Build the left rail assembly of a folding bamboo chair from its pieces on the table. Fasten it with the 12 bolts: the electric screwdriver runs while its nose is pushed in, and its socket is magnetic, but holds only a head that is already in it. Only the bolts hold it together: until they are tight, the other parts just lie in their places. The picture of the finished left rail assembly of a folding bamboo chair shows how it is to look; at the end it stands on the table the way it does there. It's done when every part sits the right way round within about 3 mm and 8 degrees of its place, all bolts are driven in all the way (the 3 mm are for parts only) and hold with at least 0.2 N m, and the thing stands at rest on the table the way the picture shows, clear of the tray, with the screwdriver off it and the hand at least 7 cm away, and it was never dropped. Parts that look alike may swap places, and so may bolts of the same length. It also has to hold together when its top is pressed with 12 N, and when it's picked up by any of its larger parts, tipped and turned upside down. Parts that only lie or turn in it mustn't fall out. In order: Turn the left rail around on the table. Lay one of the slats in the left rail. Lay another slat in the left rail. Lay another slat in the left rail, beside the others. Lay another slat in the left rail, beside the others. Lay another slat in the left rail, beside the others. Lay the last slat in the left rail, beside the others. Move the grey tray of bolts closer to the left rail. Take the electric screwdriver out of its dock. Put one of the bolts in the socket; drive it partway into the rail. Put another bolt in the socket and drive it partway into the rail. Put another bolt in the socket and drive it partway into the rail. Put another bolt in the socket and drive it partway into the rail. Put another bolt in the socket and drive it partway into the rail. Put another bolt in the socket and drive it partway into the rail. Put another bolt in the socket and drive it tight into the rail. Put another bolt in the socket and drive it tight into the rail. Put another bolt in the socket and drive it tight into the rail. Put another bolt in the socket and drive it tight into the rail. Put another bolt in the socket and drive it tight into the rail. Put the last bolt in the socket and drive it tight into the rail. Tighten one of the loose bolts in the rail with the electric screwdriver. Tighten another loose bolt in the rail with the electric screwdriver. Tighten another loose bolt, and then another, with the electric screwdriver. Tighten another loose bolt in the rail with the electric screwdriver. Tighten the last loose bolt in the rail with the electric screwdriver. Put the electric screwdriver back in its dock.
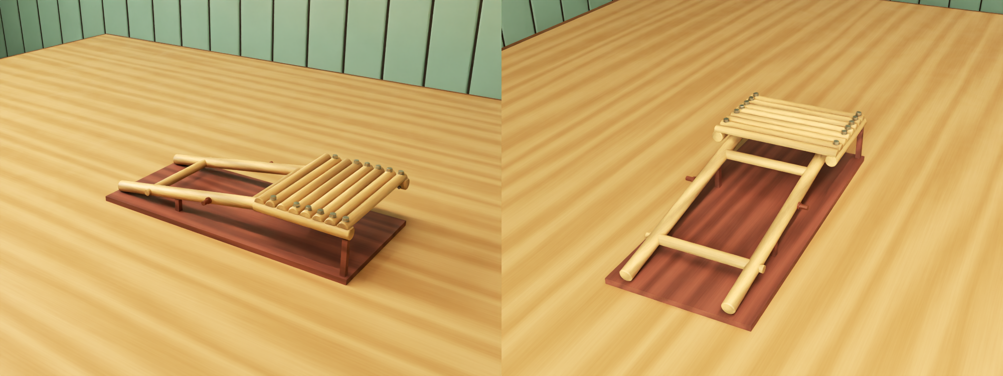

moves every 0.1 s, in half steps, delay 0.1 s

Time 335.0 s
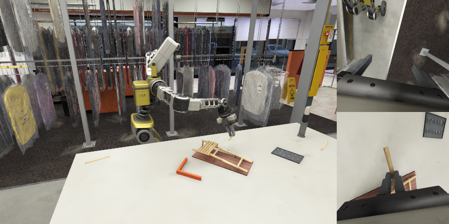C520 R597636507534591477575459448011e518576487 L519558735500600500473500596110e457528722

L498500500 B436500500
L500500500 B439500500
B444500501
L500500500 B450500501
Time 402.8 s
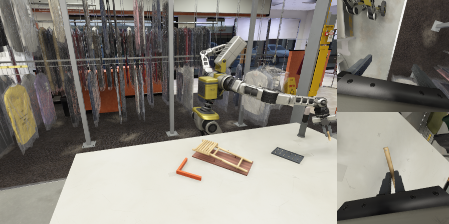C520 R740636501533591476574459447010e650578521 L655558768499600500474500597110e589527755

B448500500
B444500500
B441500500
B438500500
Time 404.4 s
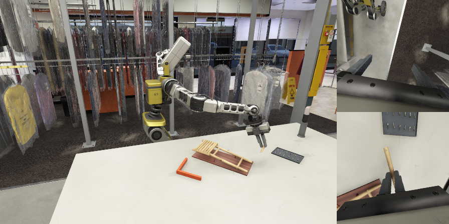C520 R628636473534591476574459447010e543578493 L544558740500600500475500597110e481527728

B434500500
B436500500
B438500500
B441500500
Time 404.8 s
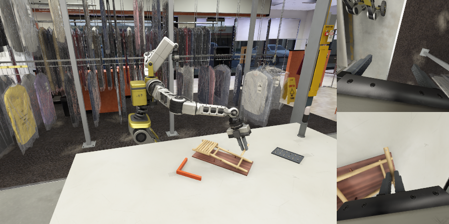C520 R597636465534591476574459447010e507578485 L512558732500600500475500597110e446527719

B445500500
B448500500
B452500500
B456500499
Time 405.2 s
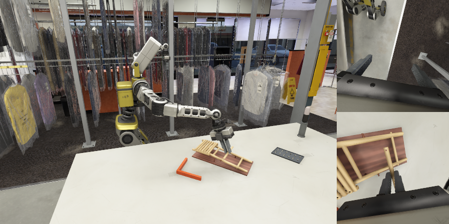C520 R574636459534591476574459447010e484578479 L489557726500600500475500597110e423527713

B461500499
B465500500
B470500501
B475500500
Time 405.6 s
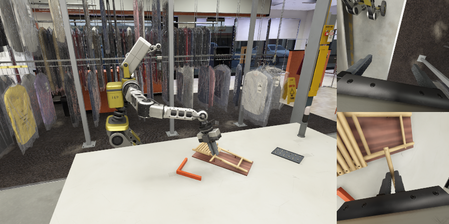C520 R558636455534591476574459447010e469578475 L474557722500600500475500597110e407527709

B480500500
B485500500
B490500500
hold
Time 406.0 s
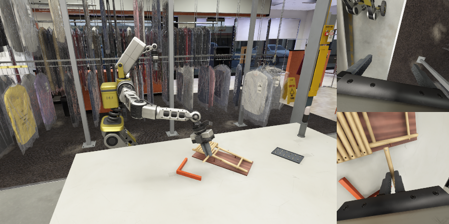C520 R552636453534591476574459447010e463578473 L467557721500600500475500597110e401527708

hold
hold
hold
hold
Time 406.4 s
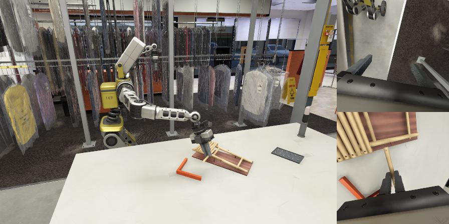C520 R552636453533591476574459447010e462578473 L467558721500600500475500597110e401527707

hold
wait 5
R500500504
R500500516
R498500532
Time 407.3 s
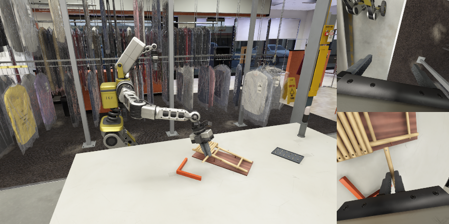C520 R551636453533591476574459447010e462578473 L467558720500600500475500597110e401527707

R496500554
R496500574
R496500590
R494500600
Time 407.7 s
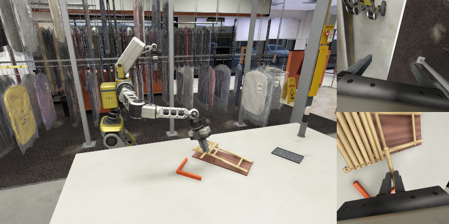C520 R551636465533591476574459447010e461577473 L467558720500600500475500597110e401527707

R492498604500498500500
R490498602
R492500592
R496502578
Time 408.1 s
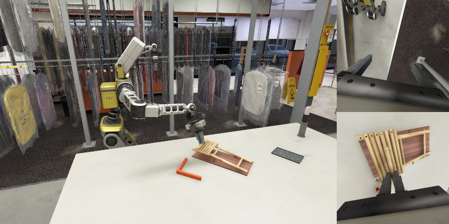C520 R549636487534591476574459447010e463579474 L467558720500600500475500597110e401527707

R498502554
R500500532
R500500514
hold
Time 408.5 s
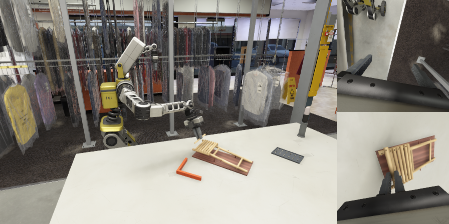C520 R548636501534591477575459447010e468581476 L467558720500600500475500597110e401527707

R500500500
hold
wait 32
R500502498
R496506496
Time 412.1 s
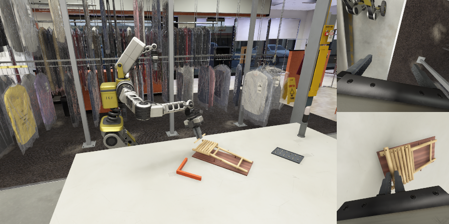C520 R548636501534591477575459447010e468581476 L467558720500600500475500597110e401527707

R492512494
R492518494
R492522494
R494524496
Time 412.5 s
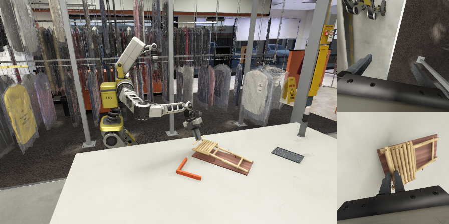C520 R546639499533591477575459447010e466581476 L467558720500600500475500597110e401527707

R498522496
R500518498
R500512500
R500506500
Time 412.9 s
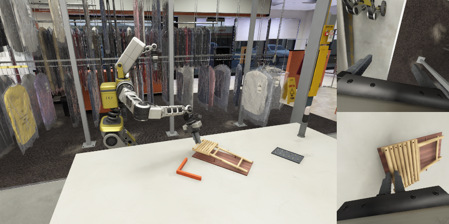C520 R546643499534591477575459447010e466582475 L467558720500600500475500597110e401527707

R500504500
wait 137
R500502500500500500508
hold
hold
hold
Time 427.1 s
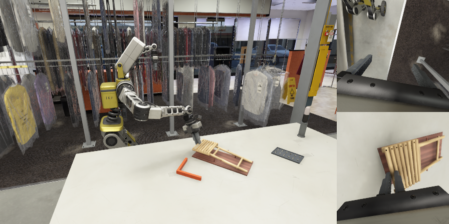C520 R546644499534591477574459447010e466582476 L467558720500600500475500597110e401527707

hold
hold
R500498500
R498494500
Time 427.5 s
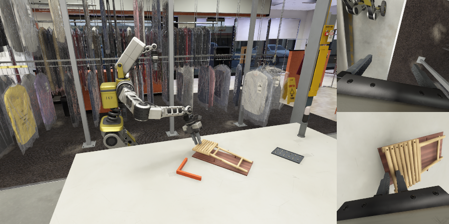C520 R546644499534591477575459447018e466582476 L467558720500600500475500597110e401527707

R498486500
R498474500
R498464498502502500500
R500462492504508500500
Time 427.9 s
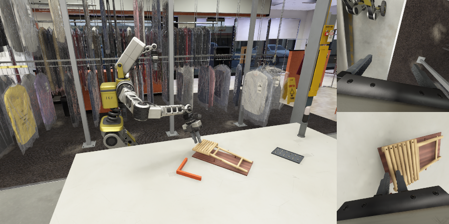C520 R545640499534591477574459447018e465581475 L467558720500600500475500597110e401527707

R500466484506516500540
R496476476510522500540
R494486470512528500540
R494496468514532500540
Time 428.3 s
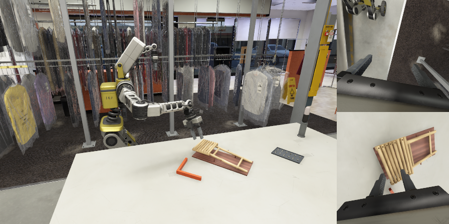C520 R545634496531592478568462437057e464579474 L467558721500600500475500597110e401527707

R494502468514532498540
R494502468514532498515
R494502466514532500500
R494502466514532500500
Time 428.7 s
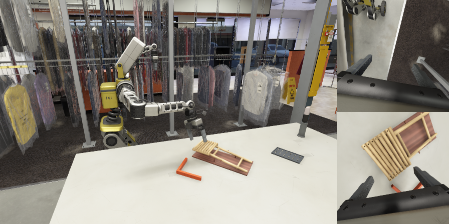C520 R544634488527594481550470419110e462578473 L467558720500600500475500597110e401527707

R492502468514534500500
R492502468512534500500
R492502468510534502500
R492500466510534502500
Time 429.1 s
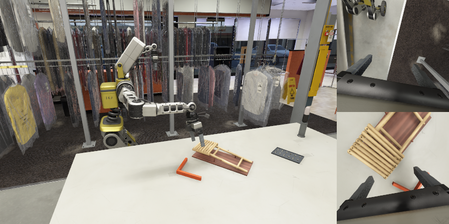C520 R542634480521597485524480405110e460577472 L467558720500600500475500597110e401527707

R492500466512534502500
R492500466510534502500
R494500466510534502500
R494500468510534502500
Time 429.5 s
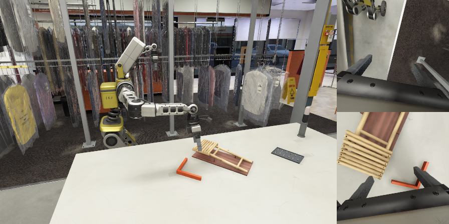C520 R540634473516598488498488401110e460577472 L467558720500600500475500597110e401527707

R494502466510532502500
R494502466510532504500
R494500466508534504500
R494500466506536504500
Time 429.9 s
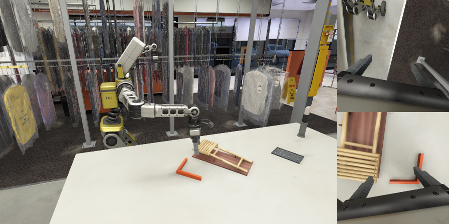C520 R539634465511599493473496404110e461578473 L467558720500600500475500597110e401527707

R492500466506536504500
R492500466506534504500
R492500466506534506500e516498508
R492500468506534506500
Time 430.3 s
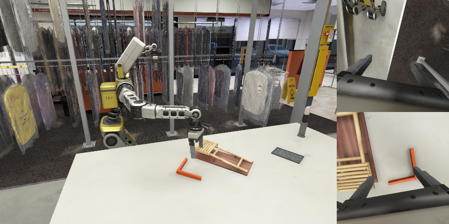C520 R538634458507600495451499413110e463578474 L467558720500600500475500597110e401527707

R494500468506532504500
R496502472506528504500
R496502478504524504500
R498500484502516502500
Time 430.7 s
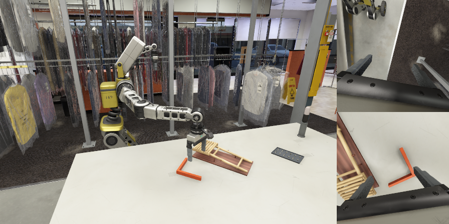C520 R536634451501600500429501429110e468579477 L467558720500600500475500597110e400527708

R500500490500508500500
R500500496500504500500
hold
hold
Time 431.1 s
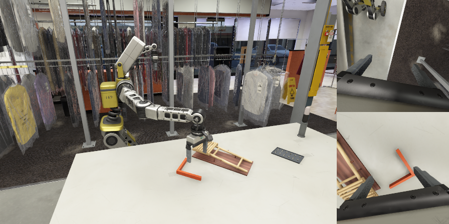C520 R536635449501600501425501434110e469579477 L467558720500600500475500597110e400527708

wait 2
B503500500
B508500500
B516500500
B524500500
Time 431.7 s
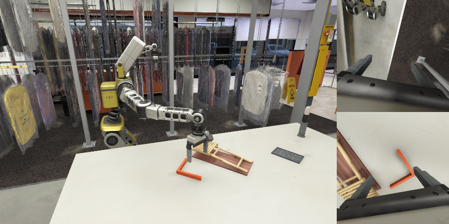C520 R538634449501600501425501434110e473579478 L469557721500600500475500597110e404527708

B531500500
B538500500
B544500500
B550500500
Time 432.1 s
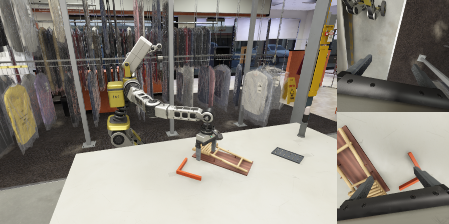C520 R553634453501600501425501434110e489579482 L483557725500600500475500597110e420527712

B555500500
B559500500
B562500500
B565500501
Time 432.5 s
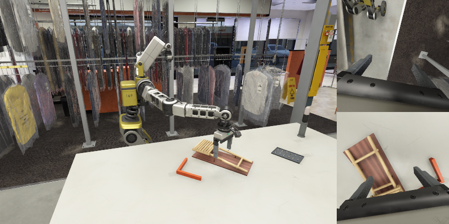C520 R577634459501600501425501434110e514579488 L508558731500600500475500597110e445527719

B568500501
B570500500
B570500500
B569500500
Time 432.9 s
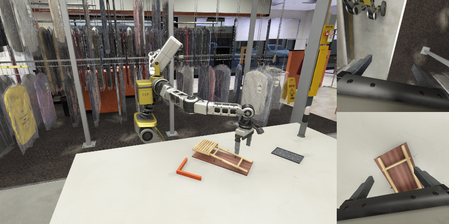C520 R607635467501600501425501434110e544579496 L538558738500600500475500597110e475527726

B568500500
B566500500
B563500500
B560500500
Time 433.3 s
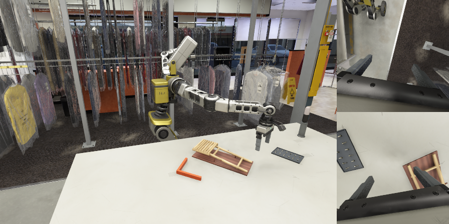C520 R633635473501600501425501434110e566579502 L563558745500600500475500597110e497527732

B556500500
B551500500
B545500500
B538500501
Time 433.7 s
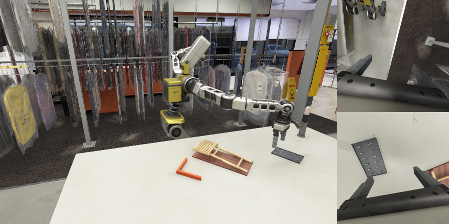C520 R657635480501600501425501434110e591579508 L588558751499600500475500597110e521527738

B532500501
B525500500
B518500499
B510500500
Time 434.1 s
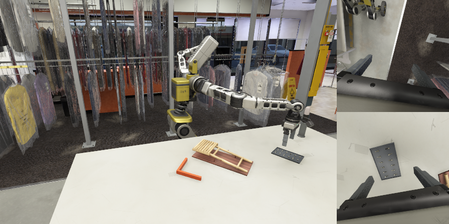C520 R673635484500600501425501434110e607579512 L603558755499600500474500597110e537527742

hold
hold
hold
hold
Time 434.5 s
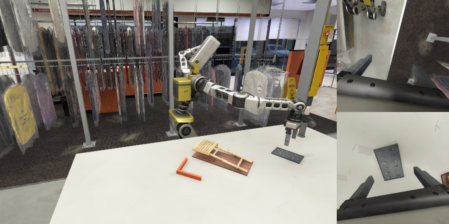C520 R674634484501600501425501434110e607579512 L604557755500600500474500597110e538527742

hold
hold
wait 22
R500506500
R502516502
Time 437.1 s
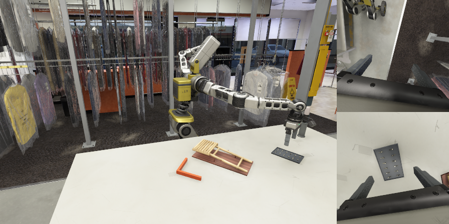C520 R674635484501600501425501434110e608579512 L604558755500600500474500597110e538527742

R504534506
R504548508
R506558508
R506562508500498500500
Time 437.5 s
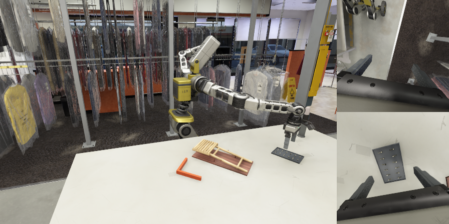C520 R675641485501600501425501434110e608582513 L604558755500600500474500597110e538527742

R504558506
R504548502
R502534500
R502524500
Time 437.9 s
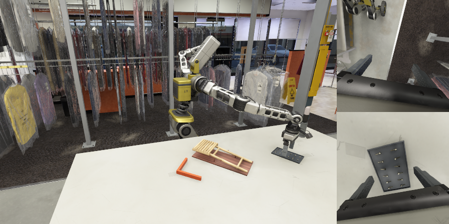C520 R676654486500600501426501433110e611586516 L604558755500600500474500597110e538527742

R502516500
R500510500
R500506500
R500502500
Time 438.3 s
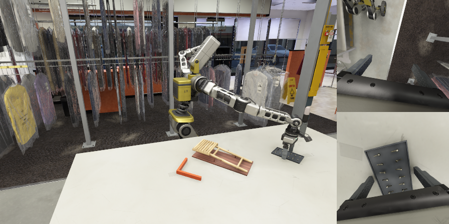C520 R676658486500600501426501433110e613588517 L604558755500600500474500597110e538527742

hold
R500498500500500500460
R500500500500500500460
R500500500500500500460
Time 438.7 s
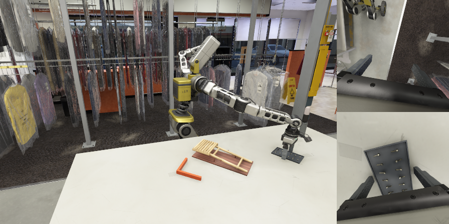C520 R676658486501600501426501433097e613588517 L604558755500600500474500597110e538527742

R500500498500500500490
R500500498500500500490
R500500498500500500490
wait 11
R500496498
R500490498
R498480498
R498464500
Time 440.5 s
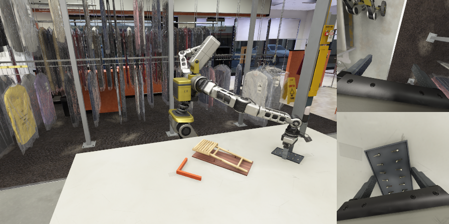C520 R676658486500600501426501433096e612588517 L605558755500600500474500597110e538527742

R500442500
R500434500
R498432504
R496434512500498500500
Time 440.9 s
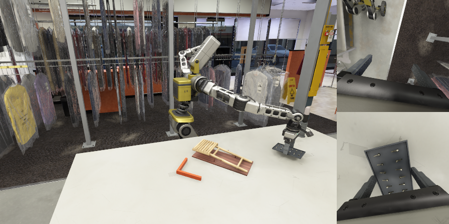C520 R676649486500600501426501433096e610584514 L604557755500600500474500597110e538527742

R494442526500492500500
R490456544500488500500
R484470564500484500500
R480482578500480500500
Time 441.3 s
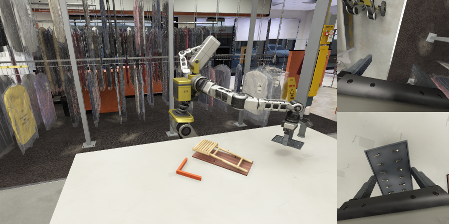C520 R674637494500600500430500428096e602579509 L604557755499600500474500597110e538527742

R478490588500476500500
R478496592502474500500
R476496594502474500500
R476496594500474500500
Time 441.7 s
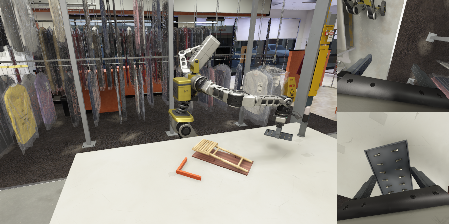C520 R670636510500600500443500418096e598576507 L604558755499600500474500597110e538527742

R476496596500474500500
R478498592502476500500
R482496580502480500500
R486494564502482500500
